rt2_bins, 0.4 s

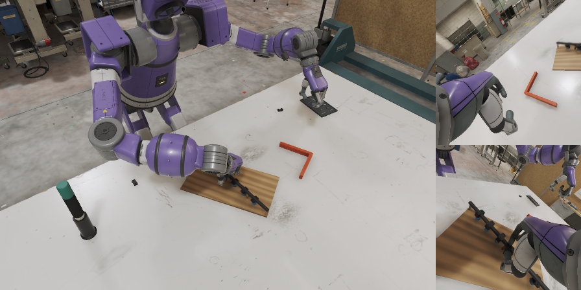R 504 -36 817, -1 0 -100, -36 93 0, 9, tips 18 30 106, 18 64 107, 7 45 63, -10 43 56. L 481 370 932, 0 0 -100, -99 17 0, 20, tips 16 -23 106, 17 -71 107, 6 -44 74, -10 -41 66. Base. Camera 1004 -459 1596, -57 44 -69, 61 80 1

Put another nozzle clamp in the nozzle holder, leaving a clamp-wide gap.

0 166 144 123 128 127 77 255 128 128 128 128 128 128 128 128 128 128 128 128 128 128 128 128 128 128 202 128 128 128 128 128 128 128 128 128 128 128 128 128 128 128
